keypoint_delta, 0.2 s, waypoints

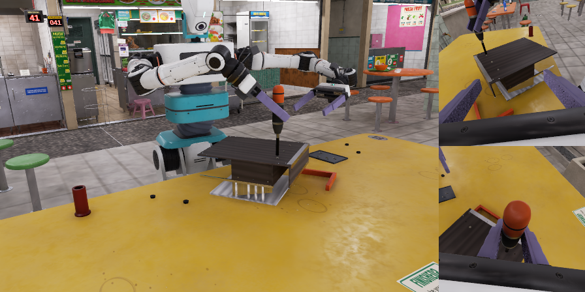R 185 225 1046, 74 68 0, 0 0 -100, 34. L 337 265 1324, -74 37 -56, -60 0 80, 128. Base. Camera 500, -1 29 96, 100 4 0

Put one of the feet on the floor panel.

R486489501498502464498502532 L515499517533521473487523539 B499500500
